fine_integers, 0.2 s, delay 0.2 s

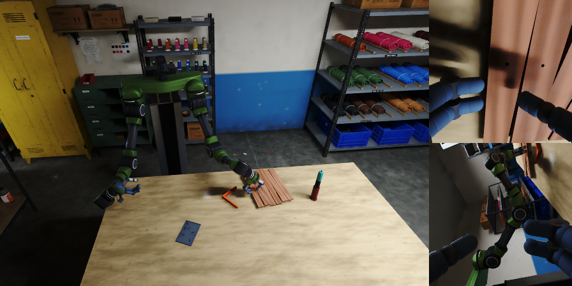R 606 -238 979, -11 99 4, -21 1 -98, 46, tips 0 -32 129, 12 31 130, -12 31 131. L 678 462 794, 2 13 -99, 0 99 13, 33, tips 0 25 128, 12 -25 131, -12 -25 131. Base. Camera 1756 -71 2000, -80 20 -57, 25 97 -1
60619,-23840,97917,-15381,828,2541,4621,0,-3211,12923,1151,3121,13039,-1152,3119,13068,67814,46250,79445,-25,31144,1969,3289,0,2536,12775,1151,-2452,13052,-1152,-2474,13127,0,0,0

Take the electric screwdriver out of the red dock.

60631,-23821,97911,-15375,829,2544,4584,0,-3225,12923,1151,3115,13035,-1151,3184,13057,67866,46264,84236,-18,31150,1969,3450,0,2635,12873,1151,-2442,13041,-1151,-2558,13026,-2,-3,-3
